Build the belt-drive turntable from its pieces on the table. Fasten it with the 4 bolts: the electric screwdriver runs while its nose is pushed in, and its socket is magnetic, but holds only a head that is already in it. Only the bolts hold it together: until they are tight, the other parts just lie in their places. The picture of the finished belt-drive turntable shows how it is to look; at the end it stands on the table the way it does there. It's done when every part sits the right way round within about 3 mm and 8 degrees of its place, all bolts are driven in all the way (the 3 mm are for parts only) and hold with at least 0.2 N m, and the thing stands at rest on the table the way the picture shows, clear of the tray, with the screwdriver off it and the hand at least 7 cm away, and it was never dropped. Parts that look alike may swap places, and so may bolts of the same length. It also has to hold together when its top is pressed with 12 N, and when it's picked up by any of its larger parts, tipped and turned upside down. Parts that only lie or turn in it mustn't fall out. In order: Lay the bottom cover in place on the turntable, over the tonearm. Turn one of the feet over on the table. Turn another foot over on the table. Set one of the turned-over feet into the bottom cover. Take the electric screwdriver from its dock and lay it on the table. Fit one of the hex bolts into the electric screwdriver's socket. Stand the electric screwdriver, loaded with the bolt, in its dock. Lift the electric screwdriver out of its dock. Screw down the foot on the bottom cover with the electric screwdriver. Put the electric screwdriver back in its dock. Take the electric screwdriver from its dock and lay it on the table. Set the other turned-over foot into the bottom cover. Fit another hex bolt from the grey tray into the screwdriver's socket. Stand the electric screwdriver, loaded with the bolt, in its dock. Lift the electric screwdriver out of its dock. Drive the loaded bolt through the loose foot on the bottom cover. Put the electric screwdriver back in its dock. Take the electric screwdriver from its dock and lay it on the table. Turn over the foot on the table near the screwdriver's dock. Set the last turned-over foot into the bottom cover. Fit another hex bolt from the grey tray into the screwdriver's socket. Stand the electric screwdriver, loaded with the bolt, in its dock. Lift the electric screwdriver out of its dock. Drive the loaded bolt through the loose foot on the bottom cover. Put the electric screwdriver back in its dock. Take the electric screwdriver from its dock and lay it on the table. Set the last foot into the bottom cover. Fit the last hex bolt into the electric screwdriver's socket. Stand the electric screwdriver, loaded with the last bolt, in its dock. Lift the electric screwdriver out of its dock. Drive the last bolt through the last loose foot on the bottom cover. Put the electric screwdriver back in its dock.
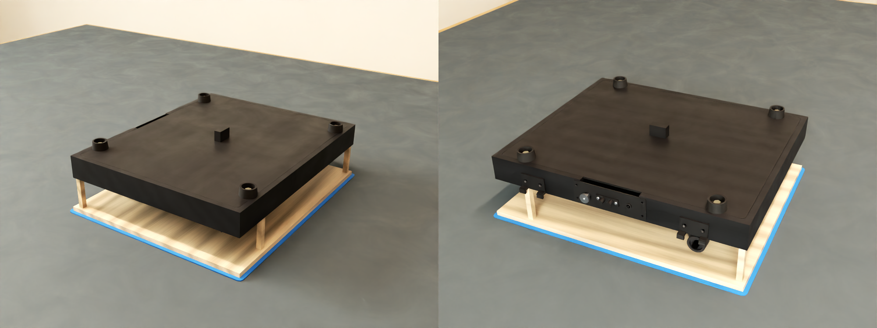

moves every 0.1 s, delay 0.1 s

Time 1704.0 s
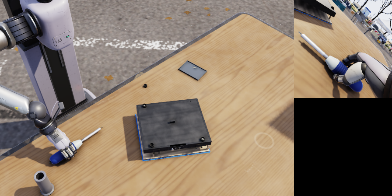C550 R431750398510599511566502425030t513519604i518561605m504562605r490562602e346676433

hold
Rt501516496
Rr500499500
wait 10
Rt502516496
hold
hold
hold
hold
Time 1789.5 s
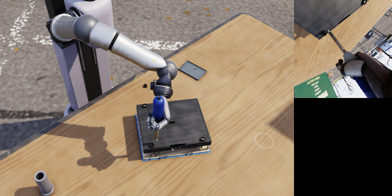C550 R504703390425529441565546440000t531551588i517532567m505531566r492528562e455653453

Rr500508475
Ri500507475m500504476r500508477
Rm500504475r500508475
Rr500508477
Rr500508475
Rm501504476r500508477
Ri499507475m501504475r500508475
Rm501504476r500508477
Rm501504475r500508475
Rm500504476r500508477
Rr500508475
Rm500504475r500508477
Rr500508475
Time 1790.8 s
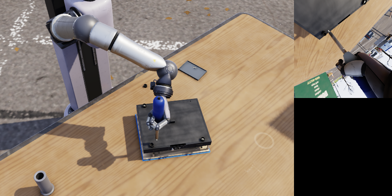C550 R504703390425529441565546440000t531551588i517532567m504531566r492528562e455653453

Rm501504475r500508477
Rm501504476r500508475
Rm501504475r500508477
Rm501504476r500508475
Rr500508477
Rt497511493m501504475r500508475
Rr500508477
Rr500508475
Rm500504476r500508477
Rm500504475r500508475
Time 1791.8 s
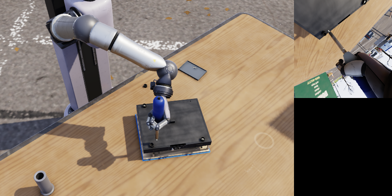C550 R504703390425529441565546440000t531551587i517532567m504531566r492528562e455653453

Ri500506475m500504476r500508477
Rr500508475
Rm501504475r500508477
Rr500508475
Rr500508477
Rm501504476r500508475
Rm501504475r500508477
Rm501504476r501508475
Rm501504475r500508477
Rm501504476r500508475
Rm500504475r500508477
Rm500504476r500508475
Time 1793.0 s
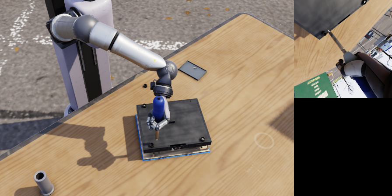C550 R504703390425529441565546440000t531551587i517532567m504531566r492528562e455653453

Rr500508477
Rm501504475r500508475
Rr500508477
Rm501504476r500508475 B500499500
Rm501504475r500508477 B499493500
Rm501504476r500508475 B498485500
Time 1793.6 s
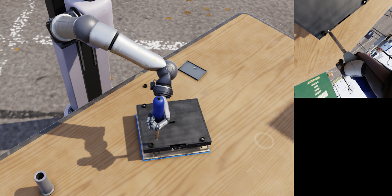C550 R504703390425529441565546440000t531551587i517532567m505531566r492528562e454653453

Rm501504475r500508477 B497483500
Rm500504476r500508475
Rm500504475r500508477
Rm500504476r500508475
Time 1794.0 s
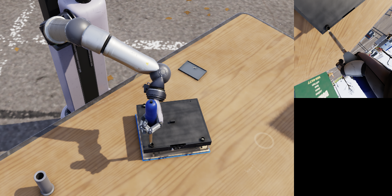C550 R498703386425529441566546440000t531551587i517532567m504531566r492528562e450653450

Rm501504475r500508477
Rm501504476r501508475
R498498500m501504475r500508477
Rm501504476r500508475
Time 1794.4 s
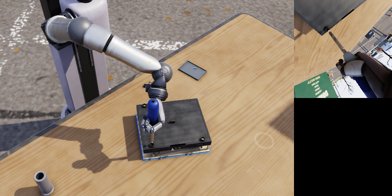C550 R499703387425529441565546440000t531551587i517532567m505531566r492528562e450653450

Rm501504475r500508477
Rm501504476r500508475
Rm501504475r500508477
Rm501504476r500508475
Rm501504475r500508477
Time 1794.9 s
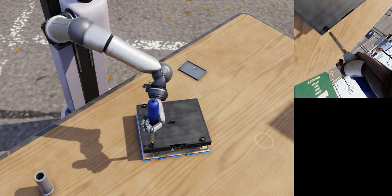C550 R499703387425529441565546440000t531551587i517532567m505531566r492528562e450653450

Rm500504476r500508475
Rm500504475r500508477
Rm500504476r501508475
Rm501504475r500508477
Rm501504476r500508475
Rm501504475r500508477
R500499502m501504476r500508475
R500502502m501504475r500508477
R500504502i499507475m501504476r501508475e500506500
Rm501504475r500508477
Rm501504476r500508475
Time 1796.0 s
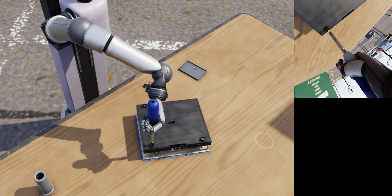C550 R499704387425529441565546440000t531551587i517532567m505531566r492528562e450654450

Rm501504475r500508477
Rm501504476r500508475
Rm500504475r500508477
Rm500504476r500508475
Rm501504475r500508477
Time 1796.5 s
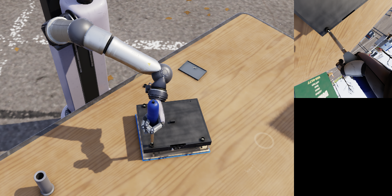C550 R499704387425529441565546440000t531551587i517532567m505531566r492528562e450654451

Ri500507475m501504476r501508475
Rm501504475r501508477
Rm501504476r501508475
Rm501504475r500508477
Rm501504476r500508475
Rm501504475r500508477
Rm501504476r500508475
Rm501504475r500508477
Rm500504476r500508475
Rm500504475r500508477
Rm500504476r500508475
Rm501504475r500508477
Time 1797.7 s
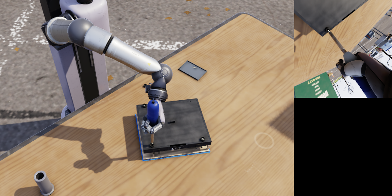C550 R500704387425529441565546440000t531551587i517532567m504531566r492528562e450654451

Rm501504476r500508475
Rm501504475r500508477
Rm501504476r500508475
Rm501504475r500508477
Rm501504476r500508475
Rm501504475r500508477
Rm501504476r500508475
Rm501504475r500508477
Rm501504476r500508475
Rm501504475r500508477
Rm501504476r500508475
